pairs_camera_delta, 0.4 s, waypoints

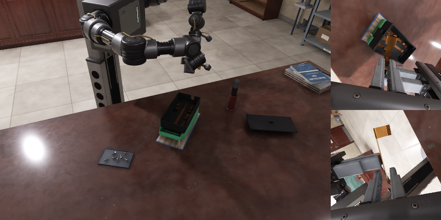R 114 -248 1308, -9 -12 99, -12 99 11, 16. L 142 -261 1320, -11 99 10, 9 11 -99, 7. Base. Camera 922, 0 -77 -64

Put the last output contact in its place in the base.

R: position x=+4 y=+7 z=-45 rotation rx=+0.0 ry=+0.1 rz=+0.0 | L: position x=+0 y=+0 z=-1 rotation rx=-0.1 ry=+0.0 rz=+0.0 grip=-7 | base forward=+0 left=+0 turn_left=+0.0
